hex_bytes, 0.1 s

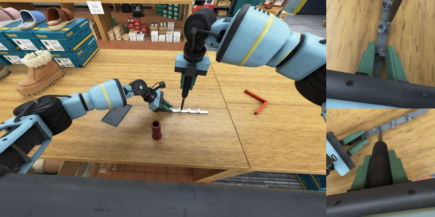R 98 314 356, -1 100 -2, 98 0 -22, 27. L 38 483 366, 74 67 -5, -6 0 -100, 19. Base. Camera 1266, 0 80 60, 100 0 0

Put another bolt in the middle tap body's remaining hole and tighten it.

7FA808812800800800FFF800800800800800800FF9800800800
